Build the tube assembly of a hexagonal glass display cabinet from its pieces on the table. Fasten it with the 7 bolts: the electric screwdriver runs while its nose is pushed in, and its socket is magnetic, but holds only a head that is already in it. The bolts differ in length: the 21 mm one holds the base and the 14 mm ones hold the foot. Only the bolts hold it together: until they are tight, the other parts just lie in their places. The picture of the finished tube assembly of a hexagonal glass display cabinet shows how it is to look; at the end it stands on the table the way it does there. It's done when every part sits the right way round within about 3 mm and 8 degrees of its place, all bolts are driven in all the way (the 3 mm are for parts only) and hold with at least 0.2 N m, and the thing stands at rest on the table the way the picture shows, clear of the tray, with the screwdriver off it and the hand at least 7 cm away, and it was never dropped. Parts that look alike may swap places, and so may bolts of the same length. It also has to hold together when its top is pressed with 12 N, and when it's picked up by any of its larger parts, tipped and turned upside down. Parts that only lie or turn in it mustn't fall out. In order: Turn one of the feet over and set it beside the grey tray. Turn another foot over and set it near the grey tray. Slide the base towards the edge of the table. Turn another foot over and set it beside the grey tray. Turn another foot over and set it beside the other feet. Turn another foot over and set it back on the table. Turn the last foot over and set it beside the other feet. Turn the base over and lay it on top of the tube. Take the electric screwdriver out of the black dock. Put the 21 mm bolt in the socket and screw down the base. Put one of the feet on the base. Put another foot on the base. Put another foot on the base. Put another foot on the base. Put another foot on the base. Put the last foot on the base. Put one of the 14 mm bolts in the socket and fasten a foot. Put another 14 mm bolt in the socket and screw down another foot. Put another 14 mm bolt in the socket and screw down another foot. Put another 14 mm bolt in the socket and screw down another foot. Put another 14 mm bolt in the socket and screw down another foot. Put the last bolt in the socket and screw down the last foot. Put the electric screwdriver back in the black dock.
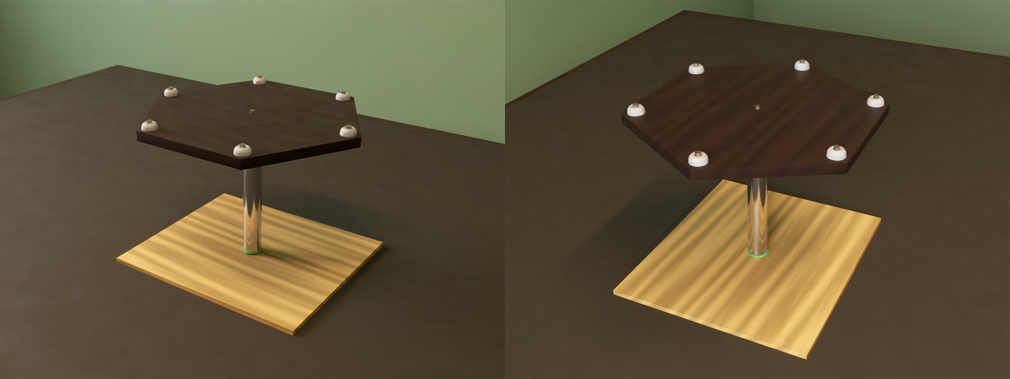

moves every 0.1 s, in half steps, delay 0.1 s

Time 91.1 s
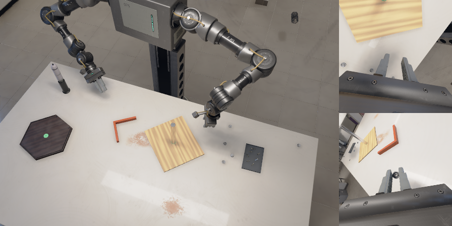C556 R396830513547552429414546477018e323764602 L535819452484596521503479598032e594731469

R536476471505544452500 L410462554514510514500
R534474472503544449500 L405460551514512517500
R536474471500542446500 L401458549514512517500
R536474471499542444500 L398458549514512517500e456520461
R537476470498540443500 L399460543514510517500e453510458
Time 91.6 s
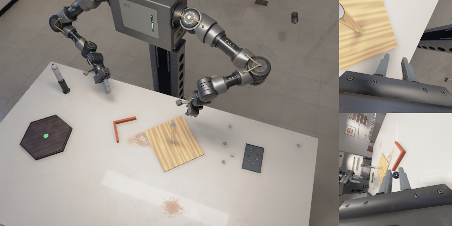C556 R405824505537536414439579507018e331777602 L512809465474591533516470594032e587736463

R537476473496536441500 L402464535512510518500
R535476474496532441500 L403470529512510518500
R532474476493530444500 L402472525512510518500
R534476475492528442500 L397474522512510518500
R535476474489526439500 L390474520514510520500
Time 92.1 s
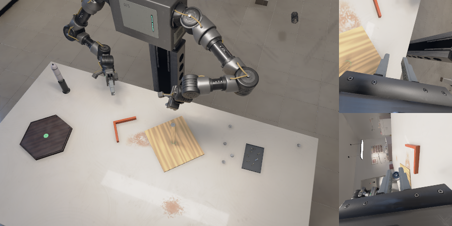C556 R414818499524517404489598515018e346793602 L487801473464582545529463589032e574741453

R535474474488524438500e581554489 L386476515512510521500e423528465
R535474477487522436500 L389480510512508521500
R535472477486520434500 L393484504512508521500
R532472476483516437500 L395486500511508520500
R532474476483512444500 L399488496508508519500
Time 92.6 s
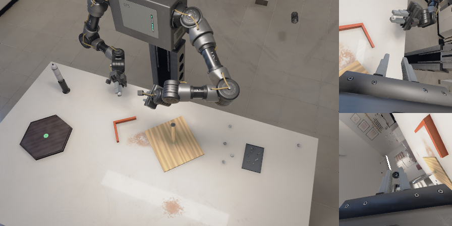C556 R422811492508497400545589501018e367806600 L460796476456569557543460581032e554749444

R531476475486510454500 L407492496508506517500
R528476475491506466500 L420502503507504515500
R524476476494504479500e540512473 L435512512504502512500
R518480481495502491500 L451520519
R513486487 L466522522501500502500
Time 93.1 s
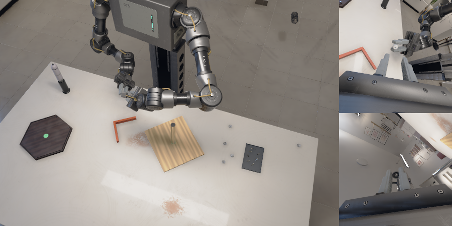C556 R429805486499486401570571489018e383813596 L439796477451560563551461577032e536756442

R505492493 L481518521
L490512513
L495506507
R501500502
hold
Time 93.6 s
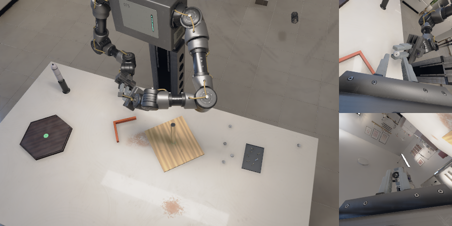C556 R430804485499485401570570489018e384813593 L435799481450559563551461577032e531759443

hold
R500500500
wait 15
L498502504
L495504509
L493508516
L489512522
L488514520
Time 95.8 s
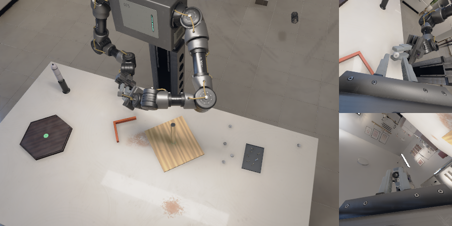C556 R430804485499485401570570489018e385813593 L434800482450559563551461577032e531760443

L487512518500500500497
L492508512
L495506507
L497502503498500501497
L498500501
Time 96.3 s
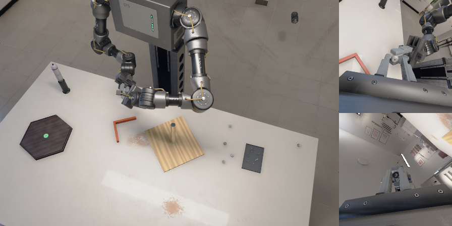C556 R430804485499485401570570489018e385813593 L432803486450560563551461577029e528763444

L500500500500500500497
L500500500
L500500500500500500497
hold
L501500502500500500497
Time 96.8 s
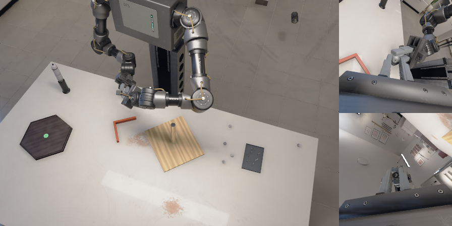C556 R430804485499485401570570489018e385813593 L432803486450560563551462577020e528763444

hold
L501498502500500500497
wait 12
R499502498502500499515
hold
hold
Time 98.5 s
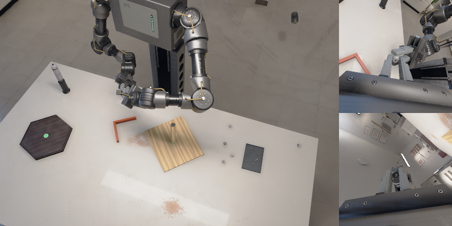C556 R431803485499485401571570489018e384813593 L432803486450560563551462577018e528763444

hold
hold
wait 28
R498502507 L503496495
R494508518500500500540 L510492490
R490512532500500503540 L526486481499500498500
